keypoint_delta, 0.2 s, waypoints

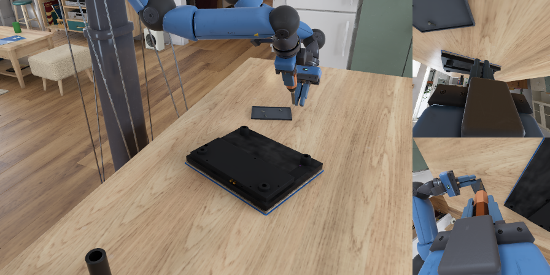R 231 402 980, 25 83 51, -32 56 -76, 31. L 298 548 1107, -28 78 -56, 88 -3 -48, 9. Base. Camera 638, -2 52 85, 100 4 0

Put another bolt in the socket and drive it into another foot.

R465490495480533458501494503 L484502504503515521503520536 B500500500
